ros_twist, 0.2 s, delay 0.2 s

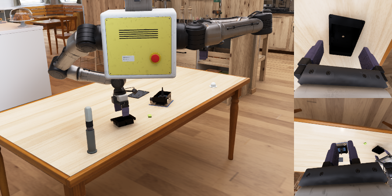R 431 -330 341, 0 0 -100, -94 34 0, 27. L 259 136 79, -5 -5 -100, -86 -51 6, 94. Base. Camera -1323 -92 733, 94 5 -34, 4 -100 -3

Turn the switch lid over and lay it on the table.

right_twist: {linear: {x: 0.000, y: 0.000, z: 0.000}, angular: {x: 0.00, y: 0.00, z: 0.00}}
right_gripper: {position: 0.027}
left_twist: {linear: {x: 0.001, y: -0.010, z: -0.040}, angular: {x: 0.00, y: 0.00, z: 0.04}}
left_gripper: {position: 0.094}
cmd_vel: {linear: {x: 0.000, y: 0.000}, angular: {z: 0.00}}
